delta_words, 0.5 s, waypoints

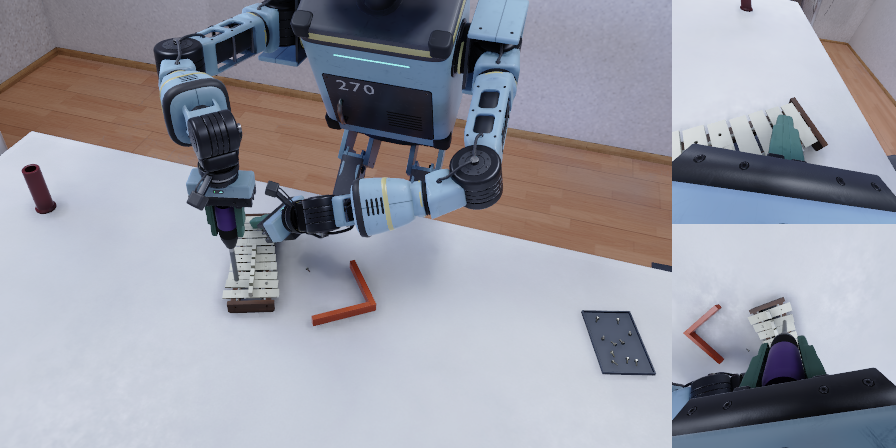R -201 778 860, 0 100 0, -100 0 7, 38. L -176 920 1036, -71 53 47, 56 0 83, 0. Base. Camera 965, 0 67 75, 100 0 0

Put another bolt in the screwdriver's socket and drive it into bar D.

R left 5 up 50 away 57 close 36 L right 4 up 9 near 1 tipnear 1 tipright 2 open 14 B500500500
